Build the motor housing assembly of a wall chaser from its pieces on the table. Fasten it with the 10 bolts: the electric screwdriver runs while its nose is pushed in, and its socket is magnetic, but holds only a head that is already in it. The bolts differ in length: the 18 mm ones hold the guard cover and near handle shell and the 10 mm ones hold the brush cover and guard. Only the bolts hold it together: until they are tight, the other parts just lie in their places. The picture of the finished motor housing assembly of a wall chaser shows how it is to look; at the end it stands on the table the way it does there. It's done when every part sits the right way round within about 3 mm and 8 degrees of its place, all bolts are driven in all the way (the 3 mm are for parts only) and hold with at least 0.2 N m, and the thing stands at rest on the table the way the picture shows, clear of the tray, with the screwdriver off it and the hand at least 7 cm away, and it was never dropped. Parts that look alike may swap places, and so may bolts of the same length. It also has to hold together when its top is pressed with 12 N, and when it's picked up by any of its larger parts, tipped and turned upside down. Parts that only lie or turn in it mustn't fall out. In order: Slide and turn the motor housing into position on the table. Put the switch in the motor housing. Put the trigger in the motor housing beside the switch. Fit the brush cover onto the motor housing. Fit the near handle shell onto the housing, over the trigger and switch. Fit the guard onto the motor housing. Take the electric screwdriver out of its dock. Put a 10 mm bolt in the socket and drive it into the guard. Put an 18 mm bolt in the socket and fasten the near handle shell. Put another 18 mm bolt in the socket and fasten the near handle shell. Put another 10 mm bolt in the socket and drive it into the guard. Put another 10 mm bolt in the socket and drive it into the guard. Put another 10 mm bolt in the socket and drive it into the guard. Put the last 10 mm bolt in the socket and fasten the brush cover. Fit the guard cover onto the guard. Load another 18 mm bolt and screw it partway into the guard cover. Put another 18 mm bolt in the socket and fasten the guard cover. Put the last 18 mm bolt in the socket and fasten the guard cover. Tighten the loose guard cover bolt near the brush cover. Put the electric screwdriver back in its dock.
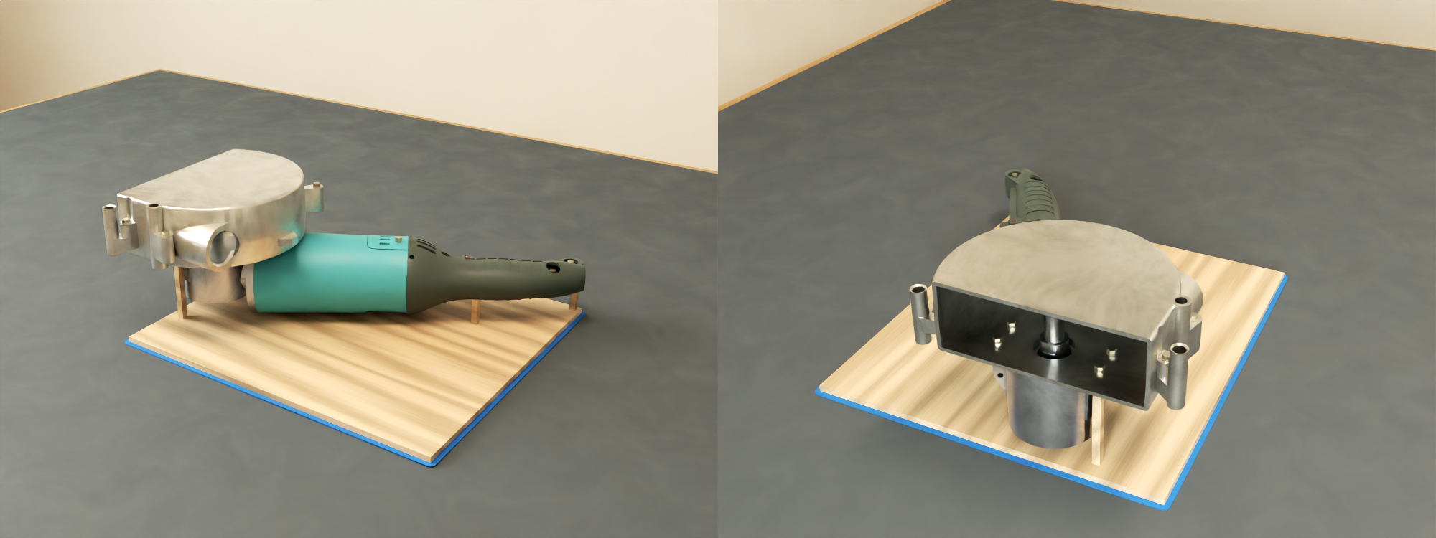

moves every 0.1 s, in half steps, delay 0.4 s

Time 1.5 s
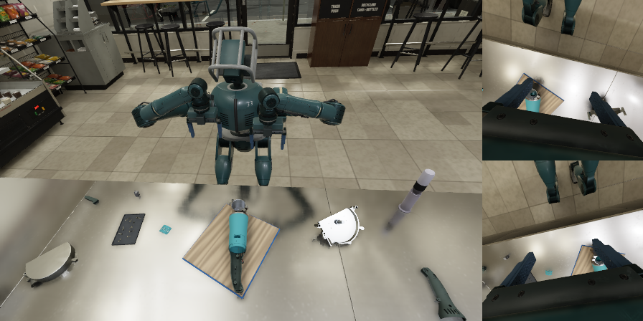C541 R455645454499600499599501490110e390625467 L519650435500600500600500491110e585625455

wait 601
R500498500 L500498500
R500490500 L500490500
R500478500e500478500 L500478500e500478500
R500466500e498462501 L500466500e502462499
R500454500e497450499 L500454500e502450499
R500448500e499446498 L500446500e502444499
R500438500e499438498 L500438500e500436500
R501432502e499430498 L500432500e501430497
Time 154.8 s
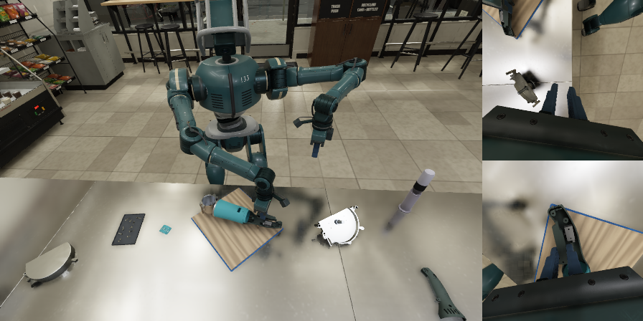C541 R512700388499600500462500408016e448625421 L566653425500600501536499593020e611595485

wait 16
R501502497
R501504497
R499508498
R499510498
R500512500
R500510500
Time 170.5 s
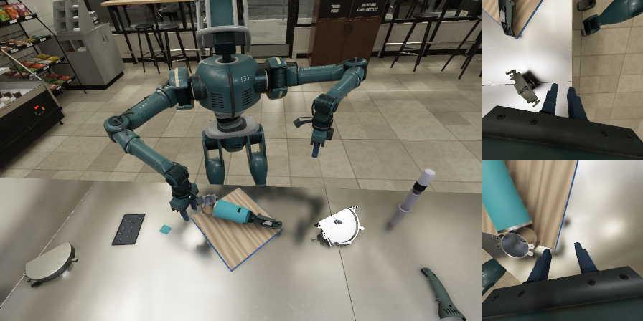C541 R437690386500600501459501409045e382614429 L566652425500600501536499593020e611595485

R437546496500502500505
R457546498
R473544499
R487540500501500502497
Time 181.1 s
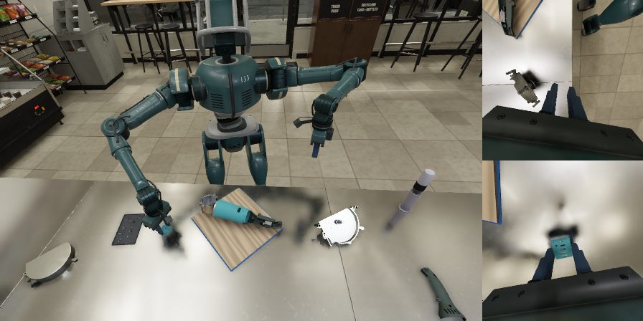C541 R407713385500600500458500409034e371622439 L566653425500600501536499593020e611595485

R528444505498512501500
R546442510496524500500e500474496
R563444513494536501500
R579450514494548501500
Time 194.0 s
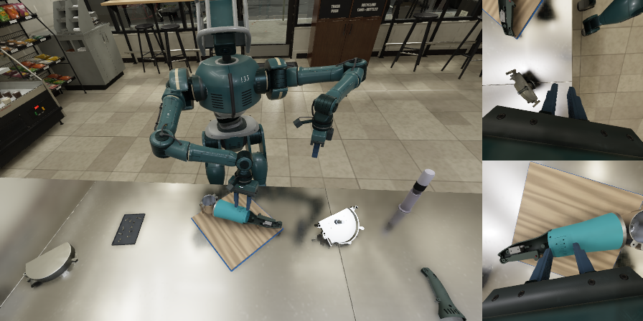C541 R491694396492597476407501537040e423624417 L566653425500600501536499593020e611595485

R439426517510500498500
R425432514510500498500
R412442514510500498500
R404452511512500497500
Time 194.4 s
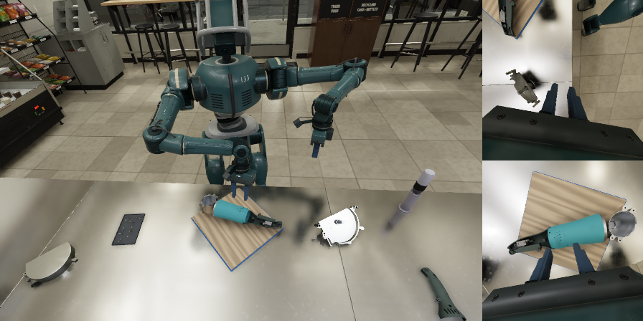C541 R488681399493597478407502537040e418618416 L566653425500600501536499593020e611595485

R399462509512500497500
R394468509512500497500e402482549
R394472509510500498500
R392474505510500498500
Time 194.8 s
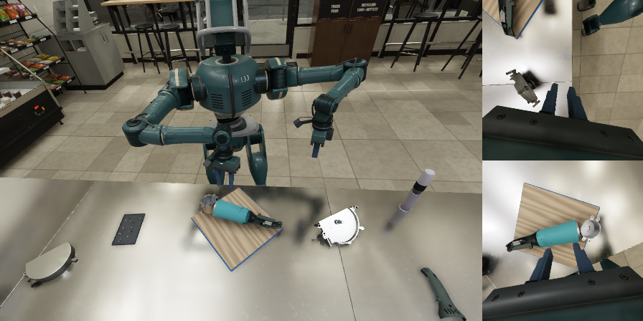C541 R473667403495599484407501537040e401611419 L566653425499600501536499593020e611595485

R396478504510500498500
R399480500510500498500
R412484501508500498500
R428488500508500498500
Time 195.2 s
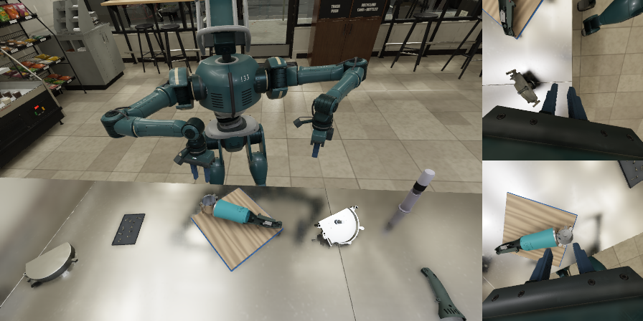C541 R451659405498600491407501537040e380608429 L566653425500600501536499593020e611595485

R447492500
R467496500504500500500
hold
R496500500
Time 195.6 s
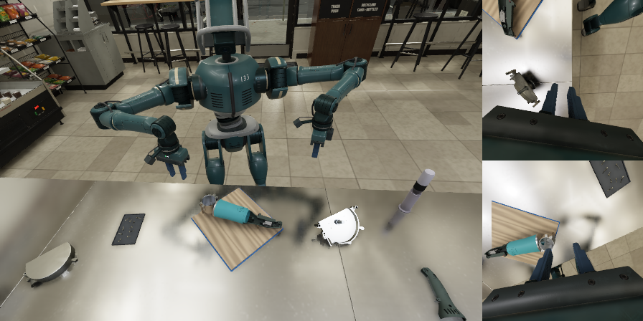C541 R431655405500600498407501537040e366607443 L566653425500600501536499593020e611595485

hold
hold
hold
hold
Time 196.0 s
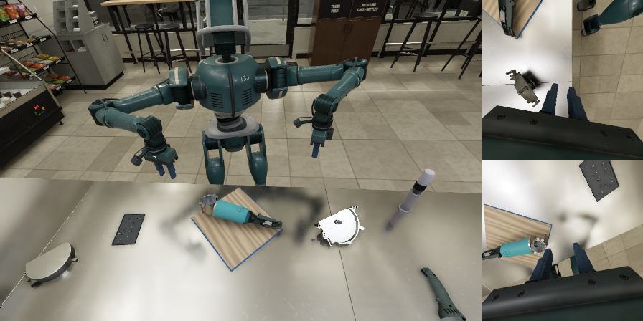C541 R423654405501600501407500537040e362607448 L566653425500600501536499593020e611595485

B499502498
B499504494
B498508489
B497511485
B495514481
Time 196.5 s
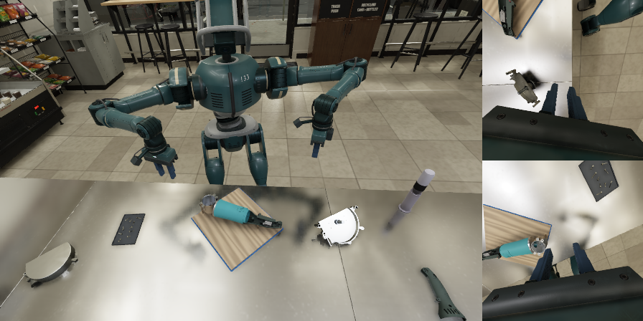C541 R423654405501600501407500537040e362607448 L566653425500600501536499593020e611595485

B494517477
B494520473
B494522470
B493525467
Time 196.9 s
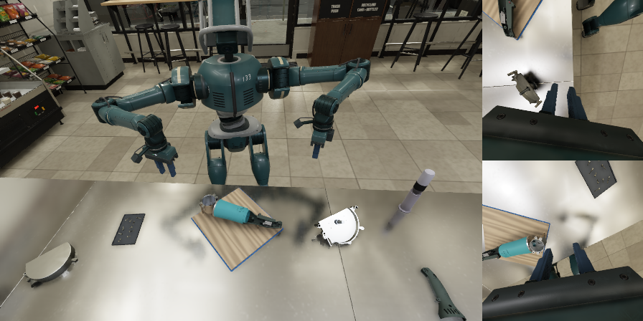C541 R422654409501600501408500540040e363607452 L566653424500600501539499592020e613595483

B492527463
B491530459
B491531457
B490534454
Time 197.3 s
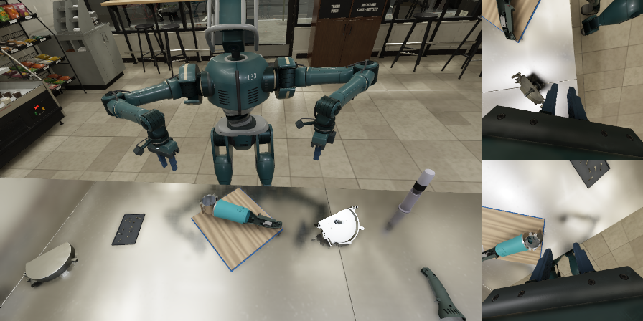C541 R422654417501600501412500547040e366607465 L567653421500600501547499588020e618595476

B490535452
B489537450
B489539447
B489540447
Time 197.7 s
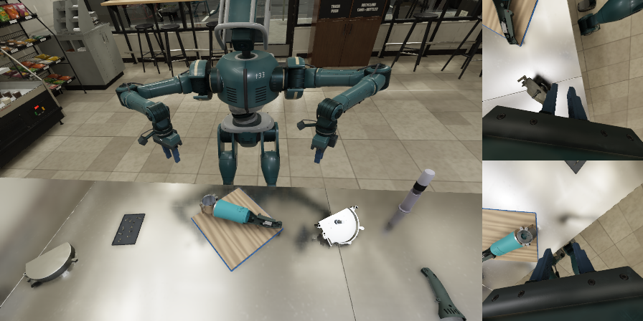C541 R423654430501600501418500558040e373607484 L567653416500600501557499582020e624595465

B489540445
B489540445
B489541444
B488542444
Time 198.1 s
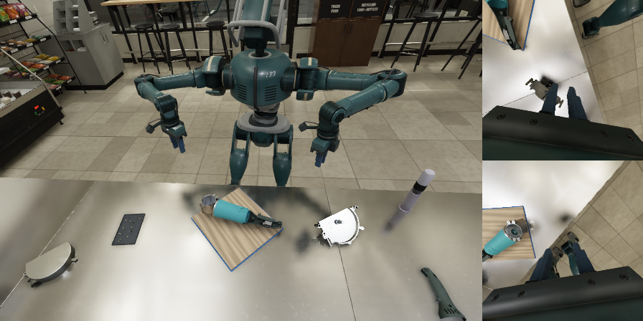C541 R427654446501600501428500569040e385607506 L567653411500600501569499572020e630595451

B488541444
B489541444
B489541446
B489540446
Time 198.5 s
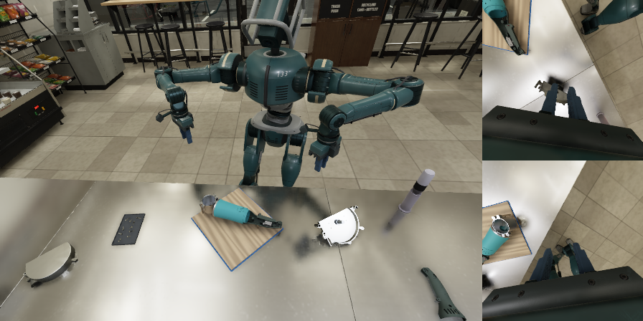C541 R433654462501600501440500580040e401607528 L565653404500600501580499560020e635595434

B489538448
B490537450
B490535452
B490534454
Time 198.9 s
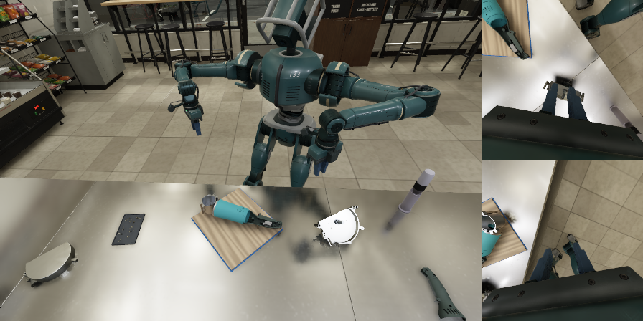C541 R442654477501600501454500589040e422607547 L563653399500600501589499546020e636595416

B490532456
B491530459
B492528462
B493526466
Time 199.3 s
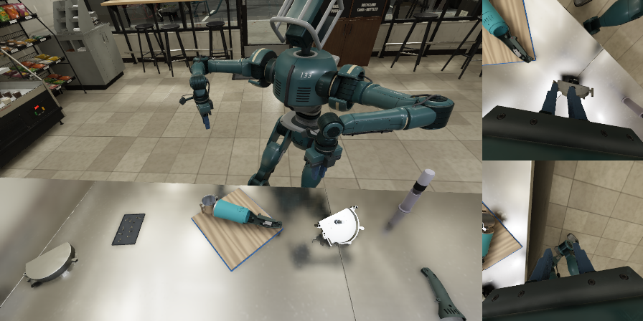C541 R452654489501600500467500595040e442607562 L560653394500600501594499533020e635595400

B493522470
B494520473
B495517477
B496514480
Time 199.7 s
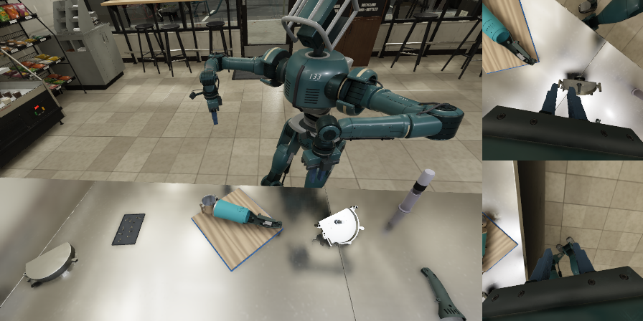C541 R461654498501600500479500598040e461607572 L558653390500600501598499522020e633595387

B496511485
B497508489
B498505493
hold
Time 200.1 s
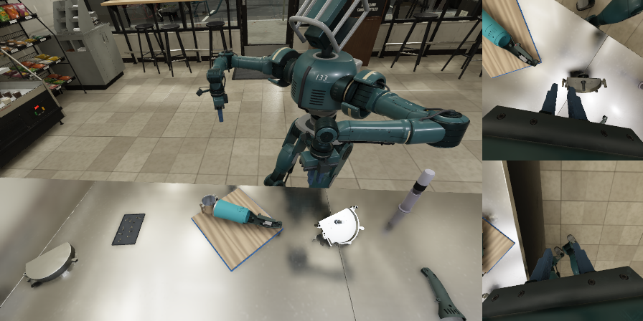C541 R468654503501600500486500599040e474607576 L556653388500600501599499514020e630595379

hold
hold
hold
hold
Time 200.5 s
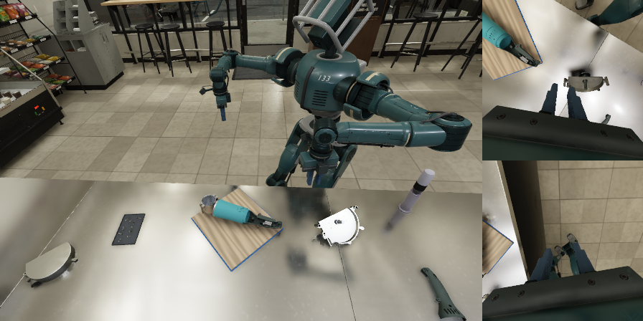C541 R471654505501600500489500599040e480607578 L555653387500600501599499511020e629595375

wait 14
L500500500500500500504
L505500497500496500500
L514502492500488500500
L530504480500474500500
L548508465500458500503
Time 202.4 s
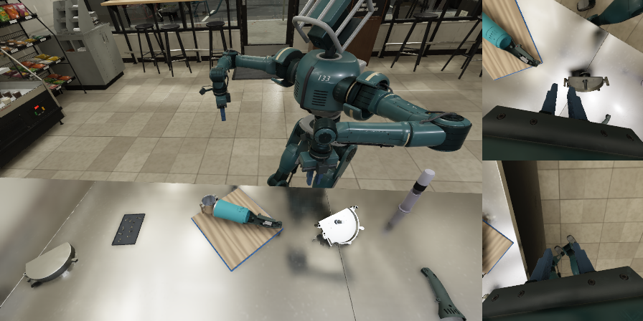C541 R470654505502600500489500599040e480607578 L555653387500600501599499511020e629595375

L564510453501446502500
L574512446501436502503
L582512443500428500500
L582514443500428500504
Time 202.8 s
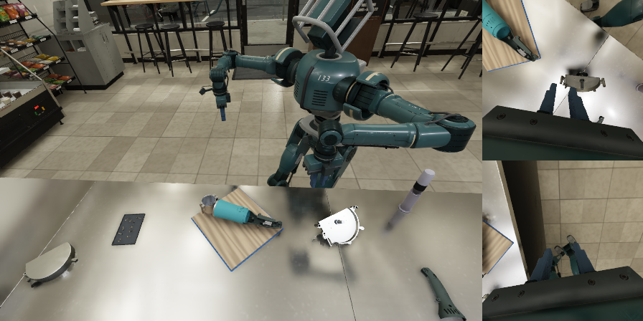C541 R470654505502600500489500599040e480607578 L559653384500600501597499525027e632596376

L583514442500428500500
L584514444502428499503
L582514445502430499500
L582516443500428500504
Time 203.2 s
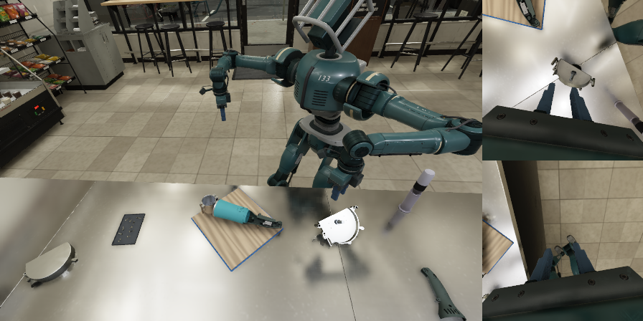C541 R470654505502600500489500599040e480607578 L575656373499600501575500567033e648603380

L581520441500428500500e542530534
L582524438503428501503
L580526439503430501500
L580524439500430500503
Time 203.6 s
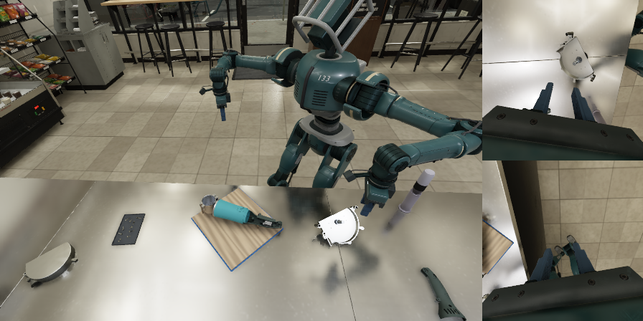C541 R470654505502600500489500599040e480607578 L593659361498600502531499595040e662610388

L578526444500428500500e517516518
L576528445502428499504
L577532443503428501500
L579534442503430501503
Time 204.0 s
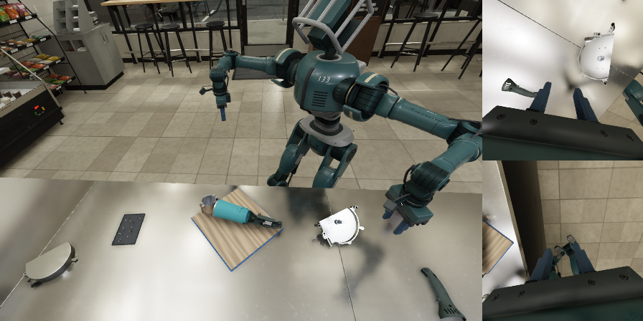C541 R470654505502600500489500599040e480608578 L610664349496600502479497598047e670615394

L579542442502430499500e495502498
L573548444502430499503
L568554447502432499500
L562562454504436498500
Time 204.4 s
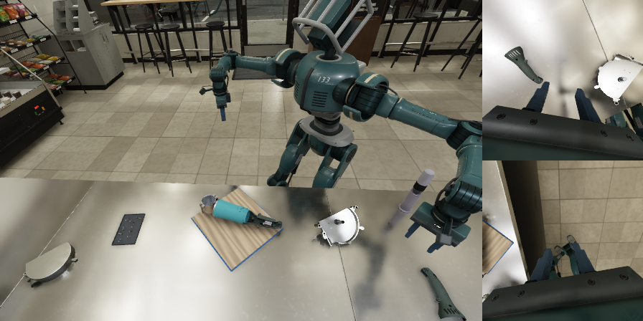C541 R470654505502600500489500599040e480608578 L627670337495600502432495573054e672617397

L552568459503448501500
L541572466500464500500
L534572473500478500500
L521564479498490501504e448488462
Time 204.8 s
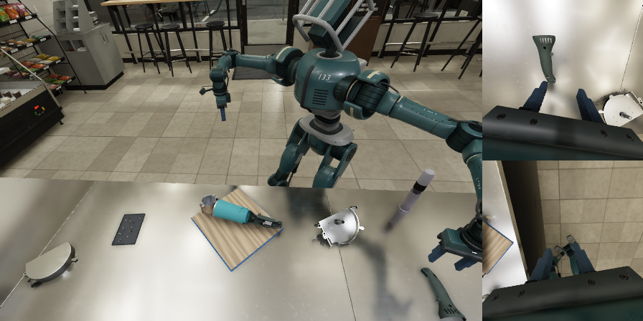C541 R470654505502600500489500599040e480607578 L642681326494600502405494531057e670616396

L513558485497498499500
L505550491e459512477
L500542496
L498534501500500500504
